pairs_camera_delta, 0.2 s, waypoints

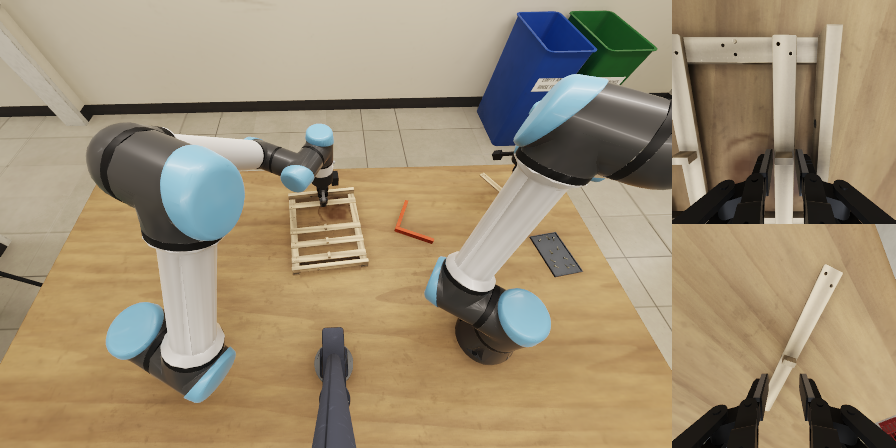R 629 -142 1014, 15 62 77, 60 -68 43, 34. L -47 -91 1015, -1 53 85, -13 -84 53, 25. Camera 850, 0 -53 -85

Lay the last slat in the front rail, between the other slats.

R: position x=+3 y=-3 z=+1 rotation rx=+4.2 ry=+2.8 rz=+13.1 | L: position x=+0 y=+0 z=+0 rotation rx=-0.1 ry=+0.0 rz=+0.0
